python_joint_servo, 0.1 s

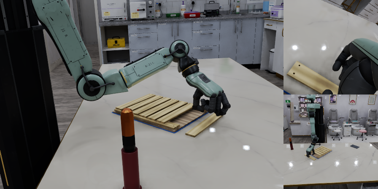R joints -43 11 100 -30 -89 51, 534 295 31, 0 1 -100, 97 -23 0, 30, tips 22 23 129, 22 90 131, 8 53 89, -13 49 80. Torso joints 608. Base. Camera 798 -665 445, -47 82 -32, 87 48 -5
arm.servo_j([-0.745, 0.196, 1.749, -0.521, -1.547, 0.888])
arm.gripper.move(0.030)
arm.move_thumb(0.022, 0.023, 0.129)
arm.move_index(0.022, 0.090, 0.131)
arm.move_middle(0.008, 0.053, 0.089)
arm.move_ring(-0.013, 0.049, 0.080)
torso.move(0.608)
base.move(0.000, 0.000, 0.000)

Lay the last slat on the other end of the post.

arm.servo_j([-0.739, 0.188, 1.753, -0.516, -1.536, 0.879])
arm.gripper.move(0.029)
arm.move_index(0.022, 0.089, 0.131)
